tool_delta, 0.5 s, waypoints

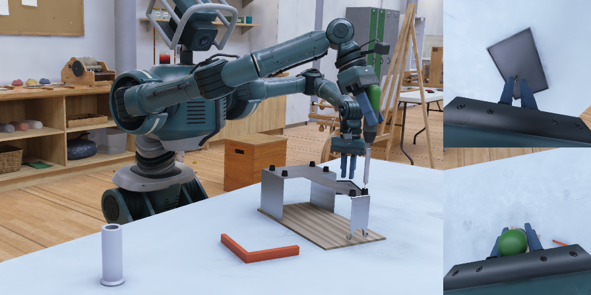R 347 167 1188, 38 88 -27, -57 -1 -82, 32. L 418 421 1683, 0 100 0, -85 0 53, 15. Base. Camera 465, 0 20 98, 100 -2 0

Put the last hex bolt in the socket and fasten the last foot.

R498498501501500499468 L499500499 B500500500
